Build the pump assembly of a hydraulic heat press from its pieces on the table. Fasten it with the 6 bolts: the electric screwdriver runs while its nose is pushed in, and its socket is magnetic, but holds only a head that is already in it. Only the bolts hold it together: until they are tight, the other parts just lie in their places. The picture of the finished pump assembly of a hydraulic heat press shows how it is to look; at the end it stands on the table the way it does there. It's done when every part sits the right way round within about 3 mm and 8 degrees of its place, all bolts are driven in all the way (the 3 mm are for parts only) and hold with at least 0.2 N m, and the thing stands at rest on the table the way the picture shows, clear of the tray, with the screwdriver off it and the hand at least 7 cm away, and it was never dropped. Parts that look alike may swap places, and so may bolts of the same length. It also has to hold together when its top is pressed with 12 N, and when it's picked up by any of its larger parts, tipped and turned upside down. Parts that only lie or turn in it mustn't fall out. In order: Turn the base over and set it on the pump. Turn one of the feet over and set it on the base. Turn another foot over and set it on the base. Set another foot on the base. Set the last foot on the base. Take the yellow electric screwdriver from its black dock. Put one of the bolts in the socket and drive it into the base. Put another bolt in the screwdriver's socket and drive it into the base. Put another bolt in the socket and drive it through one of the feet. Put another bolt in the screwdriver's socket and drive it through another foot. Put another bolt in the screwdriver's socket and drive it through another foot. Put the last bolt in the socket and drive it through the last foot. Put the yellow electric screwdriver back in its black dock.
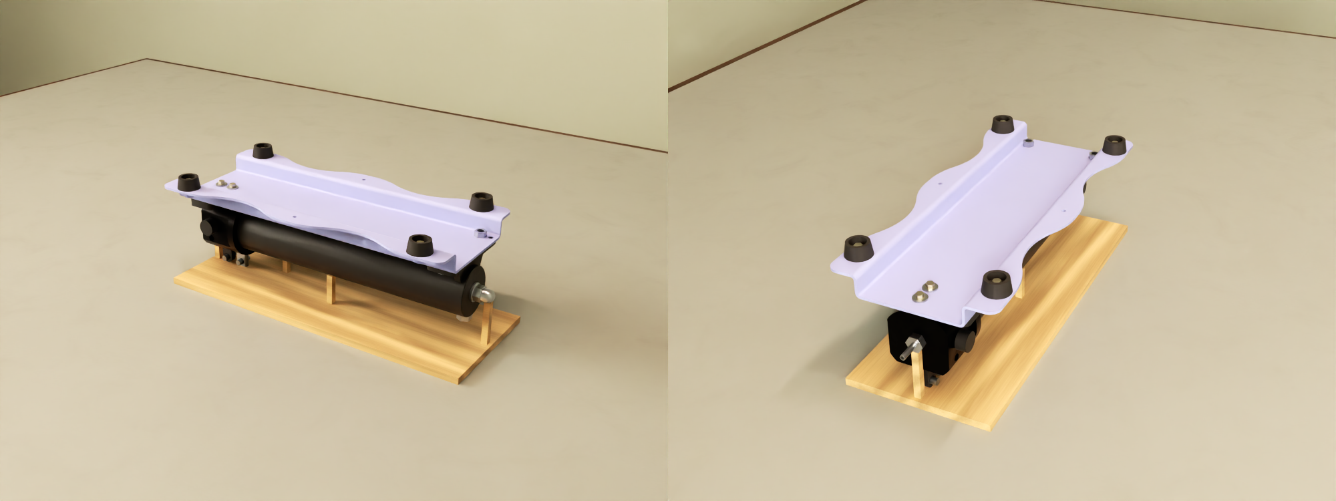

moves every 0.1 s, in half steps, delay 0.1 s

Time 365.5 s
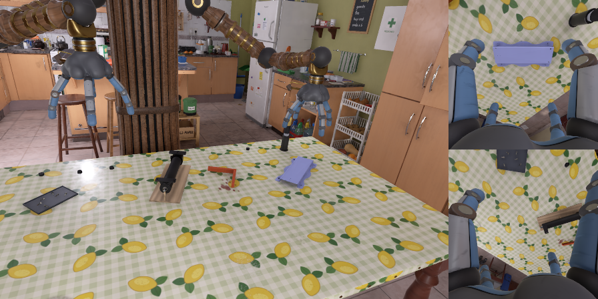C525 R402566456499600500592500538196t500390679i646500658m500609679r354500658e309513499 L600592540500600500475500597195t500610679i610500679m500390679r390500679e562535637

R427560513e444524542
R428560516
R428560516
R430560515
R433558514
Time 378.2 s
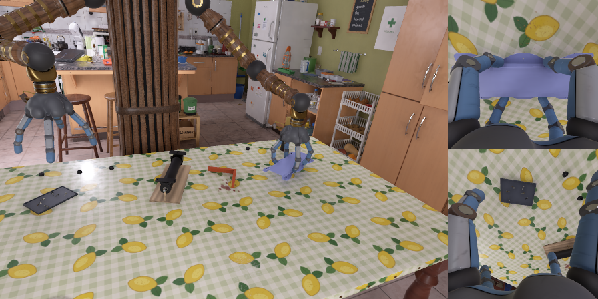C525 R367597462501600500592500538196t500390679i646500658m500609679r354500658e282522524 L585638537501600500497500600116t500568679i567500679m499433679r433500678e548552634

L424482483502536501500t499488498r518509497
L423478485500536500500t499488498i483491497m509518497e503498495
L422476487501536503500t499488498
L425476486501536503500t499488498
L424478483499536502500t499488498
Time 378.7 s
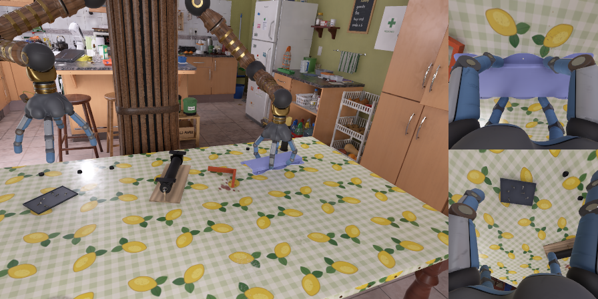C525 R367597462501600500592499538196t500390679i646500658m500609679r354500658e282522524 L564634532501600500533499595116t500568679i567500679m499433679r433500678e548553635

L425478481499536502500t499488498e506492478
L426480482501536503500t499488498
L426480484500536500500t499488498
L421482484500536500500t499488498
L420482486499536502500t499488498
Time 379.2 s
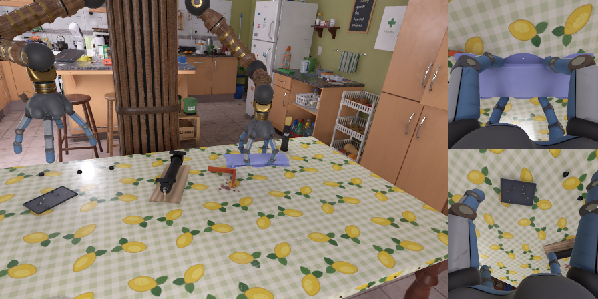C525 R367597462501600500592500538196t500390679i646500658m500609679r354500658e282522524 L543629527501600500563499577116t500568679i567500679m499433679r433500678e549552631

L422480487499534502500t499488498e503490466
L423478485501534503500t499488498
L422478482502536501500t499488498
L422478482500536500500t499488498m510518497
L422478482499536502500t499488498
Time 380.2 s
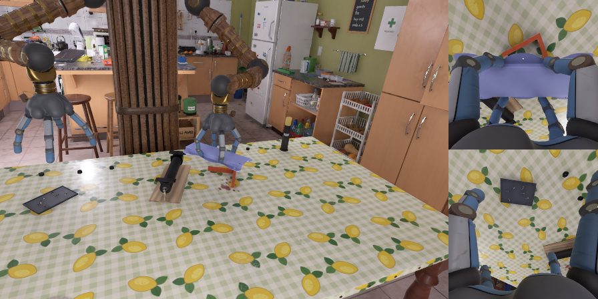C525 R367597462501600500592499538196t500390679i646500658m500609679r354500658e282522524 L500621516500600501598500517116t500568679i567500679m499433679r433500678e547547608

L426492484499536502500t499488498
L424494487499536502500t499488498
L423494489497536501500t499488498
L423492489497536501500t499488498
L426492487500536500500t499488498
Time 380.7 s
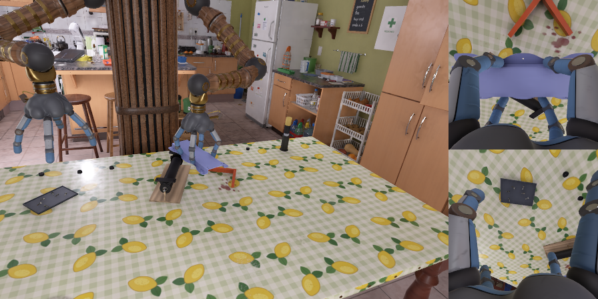C525 R367597462501600500592499538196t500390679i646500658m500609679r354500658e282522524 L478621511500600500598500482116t500568679i567500679m499433679r433500678e542544593

L431496486500534500500t499488498
L435496486499532502500t499488498m510518497
L444502488499530502500t499488498
L459514493499522502500t499488498
L476522499499512502500t499488498e482502482
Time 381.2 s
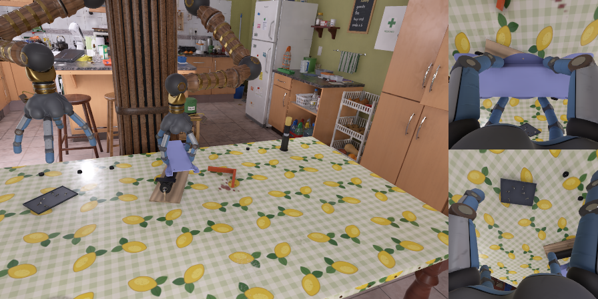C525 R367598462501600500592499538196t500390679i646500658m500609679r354500658e282522524 L459621506500600501587500451116t500568679i567500679m499433679r433500678e533542578

L491520500497504501500t499488498
L499514502t499488498i483489497
L501510503t499488498m511518497r517511497
L501506503t499488498
L501502503t499488498
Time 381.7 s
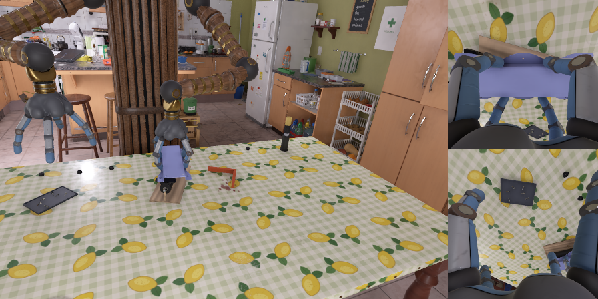C525 R367597462501600500592499538196t500390679i646500658m500609679r354500658e282522524 L456627505500600500585500447116t500568679i567500679m499433679r433500678e530543577

L501500503t499488498
Lt499488498
Lt499488498
Lt499488498
Lt499488498
Lt499488498
Lt499488498
Lt499488498
Lt499488498
Lt499488498
Lt499488498
Lt499488498
L501502503t499490498i485492498m508516497r515508498
Lt500496499i494496499m504506499r506504499
Lt500501500i501500500m500499500r499500500
Lr499500500
Lt500501500i502499500m501498500r498500500
Lt500502500i502499500m501498500r498501500
Lt500505500i505499500m501495500r495501500
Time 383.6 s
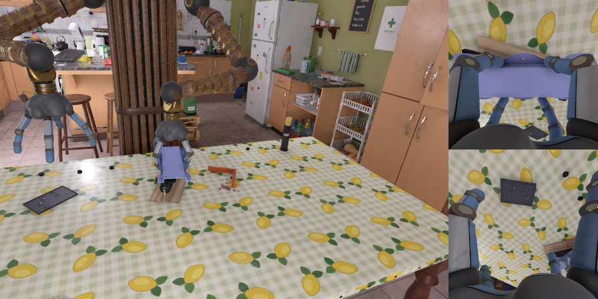C525 R367597462501600500592499538196t500390679i646500658m500609679r354500658e282522524 L456628505500600500585500447120t500570678i569501678m498430678r431499678e530544577

Lt500511500i512499500m502489500r488502500
L501502503t500515500i520499500m502482500r481502500
Lt500516500i526499499m501476499r475501499
Lt500513501i517500500m500484500r484500500
Lt500507500i506500500m500494500r494499500
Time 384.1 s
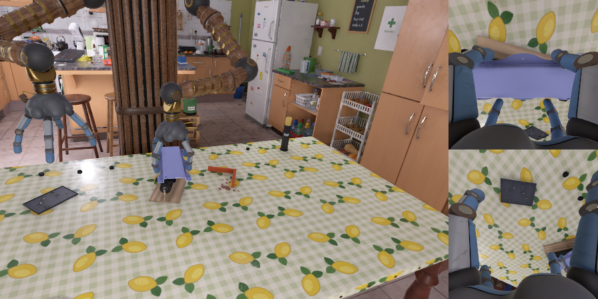C525 R367597462501600500592499538196t500390679i646500658m500609679r354500658e282522524 L456629505500600500585500447162t500589679i593500678m500408678r408501678e530544577

Li499500501
Lr502500501
hold
Li499500500m500501500
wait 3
L499502502
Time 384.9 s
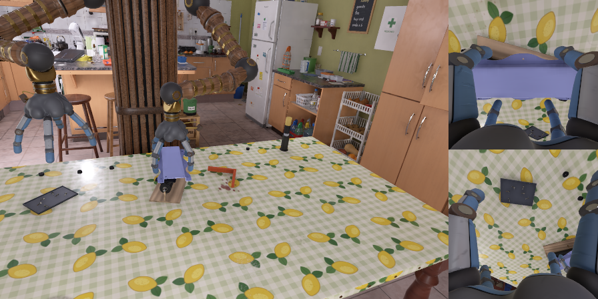C525 R367597462501600500592499538196t500390679i646500658m500609679r354500658e282522524 L456629505500600500585500447168t500594679i594500679m500406679r406500679e530544577

L499508502
L501516503
L501524503
L501526503
L501524503498498499500
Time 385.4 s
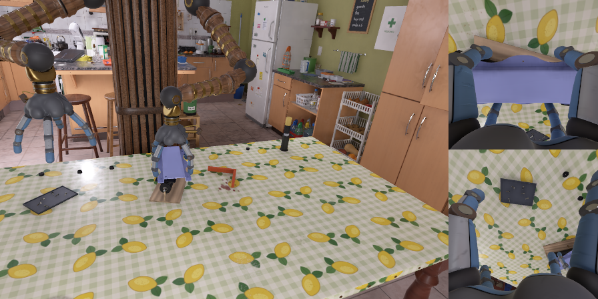C525 R367597462501600500592499538196t500390679i646500658m500609679r354500658e282522524 L456633505500600500585500447168t500594679i594500679m500406679r406500679e529545577

L503520504
L503514504
L502506501
hold
hold
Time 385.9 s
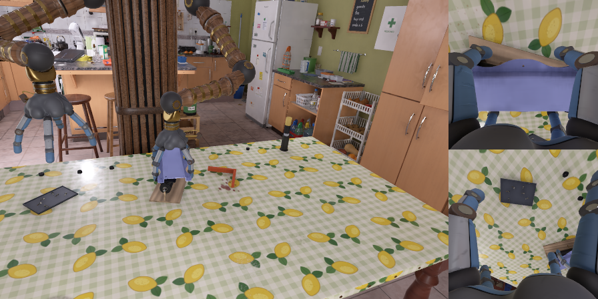C525 R367597462501600500592499538196t500390679i646500658m500609679r354500658e282522524 L456637505500600500585500447168t500594679i594500679m500406679r406500679e528547578

Lt500496500i496500500m500505500r504500500
Li495500500m500506500
Lt500496500i495500500m500506500r504500500
Lt500497500i495500500m500506500r504500500
Li495500500m500506500r504500500
Lt500498500i495500500m500506500r504500500
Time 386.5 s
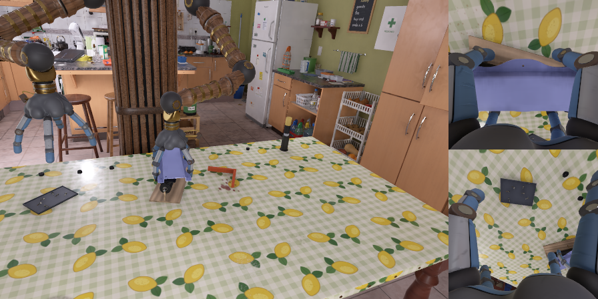C525 R367597462501600500592499538196t500390679i646500658m500609679r354500658e282522524 L456637505500600500585500447155t500588679i587500679m500414678r412500679e528547578

Lt500497500i495500500m500506500r504500500
Lt500496500i495500500m500506500r504500500
Lt500496500i495500500m500506500r505500500
Lt500496500i495500500m500506500r505500500
Lt500499500i495500500m500506500r505500500
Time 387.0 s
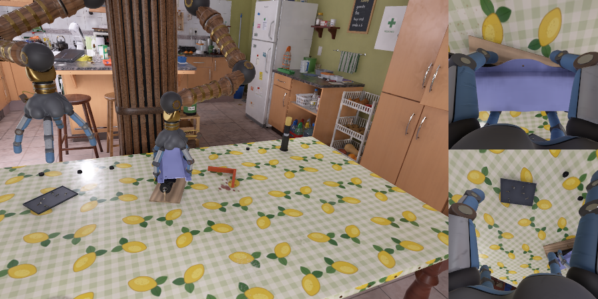C525 R367597462501600500592499538196t500390679i646500658m500609679r354500658e282522524 L456637505500600500585500447141t500584678i580500679m500423678r418500679e528547578

Lt500502500i495500500m500506500r505500500
Li495500500m500501500r505500500
Li495500500r505500500
Li495500500r505500500
Li495500500r505500500
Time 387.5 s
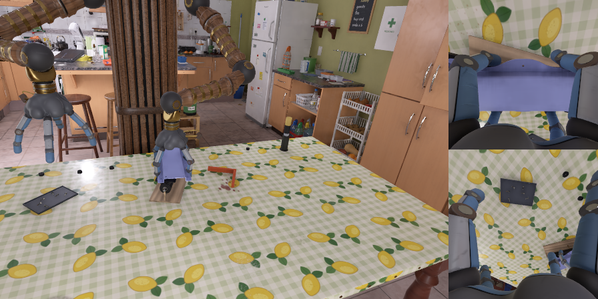C525 R367597462501600500592499538196t500390679i646500658m500609679r354500658e282522524 L456637505500600500585500448140t500586678i571500679m500427678r426500679e528547578

Li495500500r505500500
Li495500500r505500500
Li501500500r505500500
Lr505500500
Lr505500500
Lt500494501i498500500m500502501r501501500
Lt500487501i489500499m500511500r509501499
Lt500482500i480500497m500519498r518501497
Lt500481499i478499496m501522497r524502496
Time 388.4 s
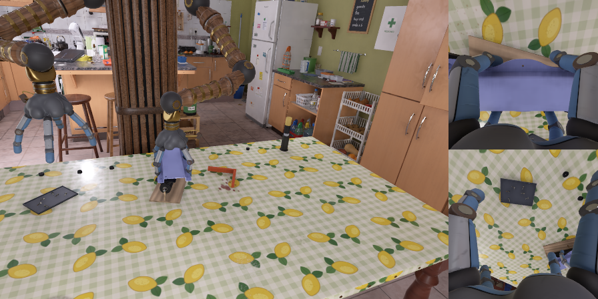C525 R367597462501600500592499538196t500390679i646500658m500609679r354500658e282522524 L456637505500600500585500448134t500582679i567500679m500429679r432499679e528547578

Lm502516498r522505496
Li485496498m504513498r519507497
Lm504513499r518509498
Li486495499
Li486494499r518510498
Lr518511498
Li485494498
Li485493498m505513499r518512498
hold
Lr518513498
Li485493498
Lr519513497
Lm506513498r519514497
Li485492497
R506496505501500498500 L501492503r519515497
R514494509502500496500t500501500 L498484504i486492498
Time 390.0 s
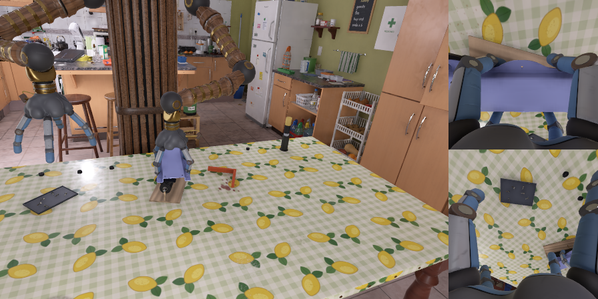C525 R367597462501600500592499538196t500390679i646500658m500609679r354500658e282522524 L456638505500600500585500447120t500576678i561501677m498437677r435497678e528547578

R527494513504500491500t500505500m500495500 L501464503m507513499r519514497
R541496520505500485500t500506500 L503444504498500504500m508513499
R555496529509500478500t500510500m500491500 L511434505496498513500t499487499i486492498e537484520
R569492536511500472500t500510500m500489500 L522438510491498527500t499487499
R576492539510500469500t500508500m500489500 L532448511489496532500t499487499
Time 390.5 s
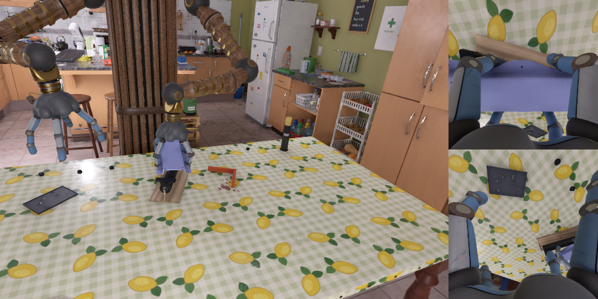C525 R376597467513599505592486538185t500398679i646500658m500603679r354500658e283527525 L456628505496600498585502448121t500576678i561501677m497436678r435497678e532544581

R582494542511500468500t500506500m500489500 L535458515488496534500t499487500
R583496540514500467500t500505500m500490500e525548517 L533464514487496536500t499487500i486491498m509513499
R584496537514500467500t500506500m500496500 L533468514487496536500t499487500
R584496537514500467500t500507500m500497500 L533468514490496535500t499487500
R584496537514500467500t500500501i499500500m500493500r501500501 L533468514490496535500t499487499m509513498
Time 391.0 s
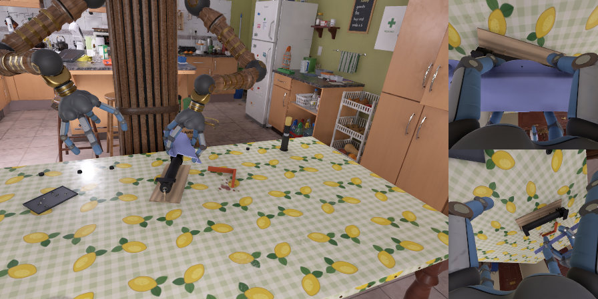C525 R400595478541590517583455534157t500410679i646500658m500587679r354500658e289540531 L464617508465592485583523449121t500577678i561501678m497436678r435497678e545549607

R584494538512502466500t500511501i496500503m500474499r504500503e538552523 L533466514490496535500t499486499
R586490542512502466500t500526499i493500506m500457495r507500506 L532466516490496535500t499486499
R586490542512500466500t500501499i502500498m500508500r498500498 L532466516490498535500t499487500
R585492539512500466500t500490499 L533468514490498535500t499487500i485490498m510512499
R584492538513500469500 L534470512490496535500t499487500
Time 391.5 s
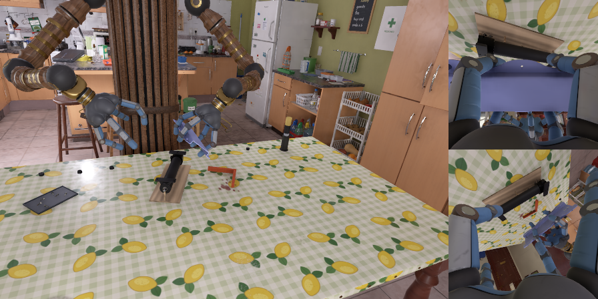C525 R425592489567569527564428526110t500429680i641500661m500558678r358500661e300555538 L472608512437573474573544448120t500577678i561501678m498437677r435497678e545555630

R584494543513500469500m500510499e553548532 L531470513490498535500t499487499
R585496546512500466500 L530470512490498535500t499486499
R585496546512500466500 L530472512490498535500t499486499
R585494544514502467500e566546539 L528474511492498534500t499487500e472524513
R585494541513502469500 L526474510492500534500t499487500
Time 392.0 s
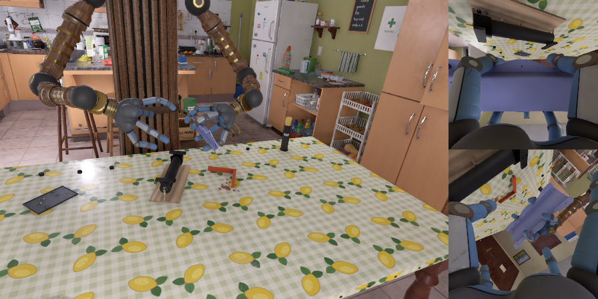C525 R450590500584541535538409516149t500416679i646500657m500585679r354500657e316570548 L481599514417544465556560443120t500577678i562501678m498437678r436497678e536564642

R584494538513500469500 L526472510490500535500t499487500i485489497
R584494537513500469500 L523470511490500535500t499487500m510512498
R574498536511502472500e567526528 L522472510492500530500t499487500e479514492
R560500532510502476500 L518474509494500526500t499486499
R542498523506502483500 L512480508495500520500t499486500
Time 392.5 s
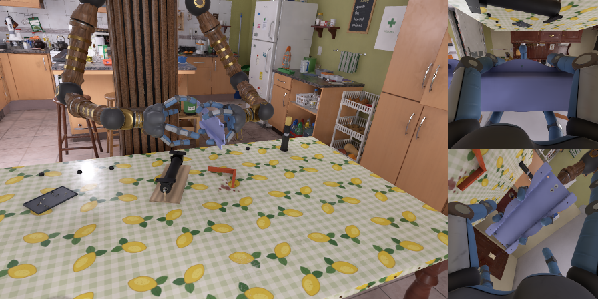C525 R474588511592511539510401503150t500416679i646500657m500585679r354500657e335579558 L488591517408512462535570437120t500577678i562501678m498437677r436498677e527570644

R526498515503502488500 L506486505497500512500t499486500m510511499
R512498508 L500492504499500506500t499486500
L496494503t499486500
Lt499486499
Lt499486499
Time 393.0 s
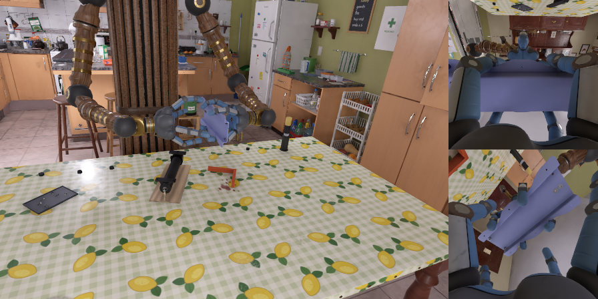C525 R481588514593500538500400500150t500416679i646500657m500585679r354500657e342581561 L490588518408499462526572435120t500577678i562501678m499437678r436498677e524572643

Lt499486499
Lt499487500
Lt499487500i485488497m511512498
Lt499487500
Lt499486500
Lt499486500
Lt499486500m510511499
Lt499486500
Lt499486500
Lt499486500
Lt499486499
Lt499486499m511512498
Lt499486499
R502498505 Lt499487500
R509498509 Lt499487500
R520498514500502500500 Lt499487500
R532498520501502503500e510500494 Lt499486500
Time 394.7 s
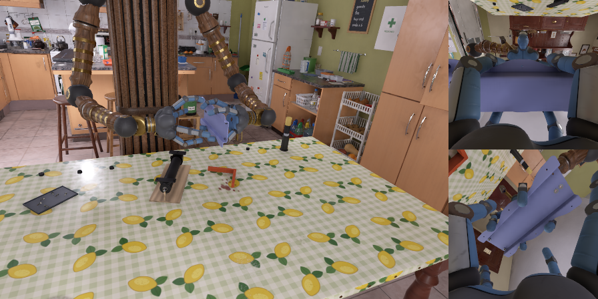C525 R482588515593500538501400500150t500416679i646500657m500585679r354500657e342581561 L490588518408500462526572436120t500577678i562501677m499437677r436498677e524572643

R540498524501502503500 Lt499486500
R542498523499502502500 Lt499486500
R538498518e513496486 Lt499486500
R526500515 Lt499486500
R515500510 L497496501t499486500i484488498
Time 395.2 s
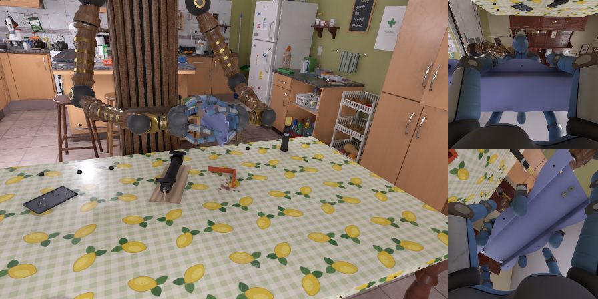C525 R494588520593502537502400500150t500416679i646500657m500585679r354500657e346581559 L490588518408500462526572435120t500577678i562501677m499437677r436498677e524572643

R510498507 Lt499486500
R506496505 Lt499486500
Lt499486499
Lt499486499
Rt500505500m500497500 Lt499486499
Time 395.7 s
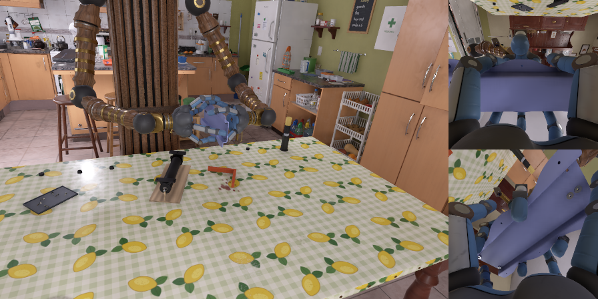C525 R497588521593502536502400500150t500416679i646500657m500585679r354500657e348581558 L490588518408500462526572435120t500577678i563501678m499437677r436497677e524572643

Rt500506500m500496500 Lt499486499
Rm500495500 Lt499486500m511511499
Rm500495500 Lt499486500
Rm500495500 Lt499486500
Rt500501500m500495500 Lt499486499
Rt500502500m500495500 Lt499486499m511512498
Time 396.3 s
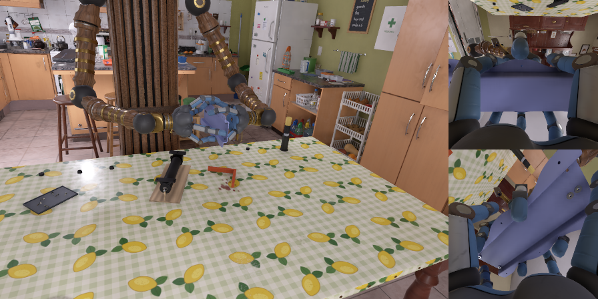C525 R497588521593502536502400500137t500421679i646500657m500578679r354500657e348581558 L490588518408500462526572436121t500577678i563501678m500437678r436497677e524572643

Rt500503500m500495500 Lt499486499
Rt500503500m500495500 Lt499487499
Rt500503500m500495500 Lt499487500
Rt500505500m500495500 Lt499487500
Rm500495500 Lt499487500
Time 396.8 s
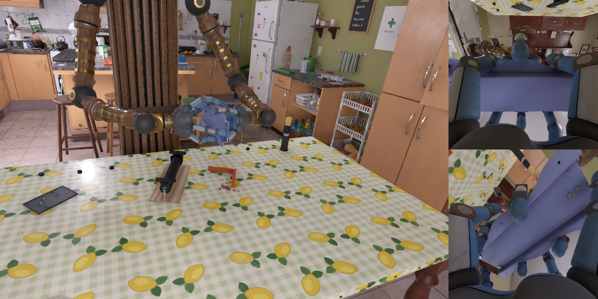C525 R497588521593502536502400500126t500425679i646500657m500571679r354500657e348581558 L490588518408500462526572435120t500577678i563501678m500437677r436497677e524572643

Rt500504500m500495500 Lt499486500
Rt500505500m500495500 Lt499486500
Rt500505500m500495500 Lt499486499
Rt500505500m500495500 Lt499486499
Rt500505500m500495500 Lt499486499
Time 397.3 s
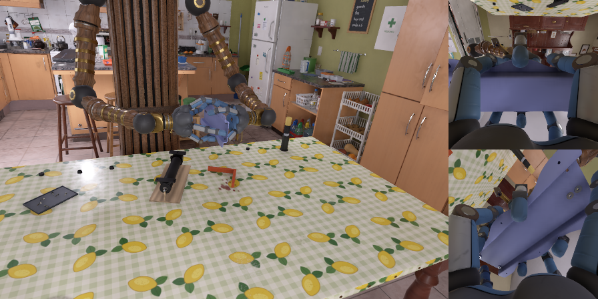C525 R497588521593502536502400500111t500433679i646500657m500564679r354500657e348581558 L490588518408500462526572435120t500577678i563501678m500437677r436497677e524572643

Rt500499500m500495500 Lt499487500
Rt500499500m500495500 Lt499487500
Rm500495500 Lt499487500
Rm500494500 Lt499486499
Rm500499500 Lt499486499
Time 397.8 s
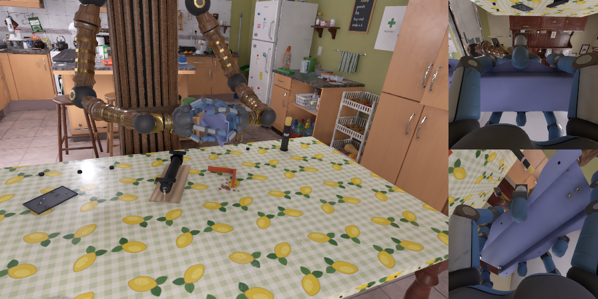C525 R497588521593502536502400500104t500433679i646500657m500557679r354500657e348581558 L490588518408500462526572436120t500577678i563501678m500437677r436497677e524572643

Rt500508499i498500502m500491498r503500503 Lt499486500
Rt500515497i495500504m500482495r507500506 Lt499487500
Rt500519496i492500506m500476492r507500506 Lt499487500
Ri492500506r508500506 L499498502t499486500
Rt500518497i492500506m500478494r508500506 Lt499486500
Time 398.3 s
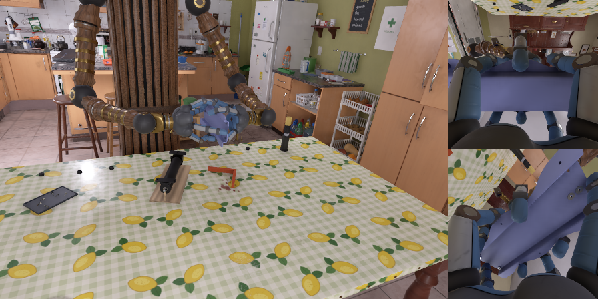C525 R497588522593502536502400500093t500438678i640500661m500550677r359500662e348581558 L490588518408500462526572436120t500577678i563501678m500437677r436497677e524572643

Rt500517497i492500506 Lt499486500
Rm500479495r508500506 Lt499486499
Lt499486499
Ri492500506 Lt499486499
Lt499487500
Rr508500506 Lt499487500
Lt499487500
Lt499486500
Lt499486500
Lt499486499
Lt499486499
Lt499486500
Lt499487500
Lt499487500
Lt499486500
Lt499491500i489496499m504508500r512504499
Lt500498500i497498500m502502500r503502500
Lt500501500i500499500m500499500r500501500
Rm500479495 Lt500501500i501499500r499502500
Lt500501500i501498500m501499500r499502500
Lt500502500i502498500m501498500r498502500
Lt500506500i509498500m501490500r491502500
Rt500518496 Lt500512500i521497500m502479500r480504500
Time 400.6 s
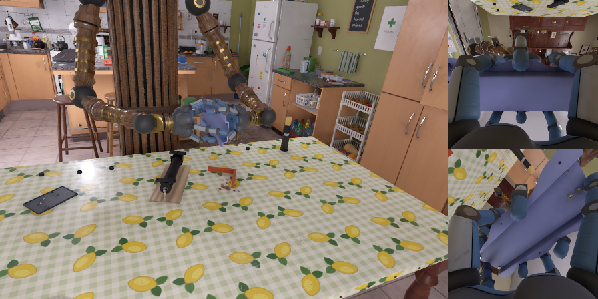C525 R497588521593502536502400500094t500438678i639500663m500551677r361500663e348581558 L490588518408500462526572436128t500582678i567502678m499434678r433496678e524572643

Lt500517500i528497499m501475500r474504500
R496496503 Lt500517500i523499500m500479501r479502501
Lt500512501i516500500m500484501r484500501
Lt500508501i510500501m500489501r490500501
Lt500505500i505500500m500494500
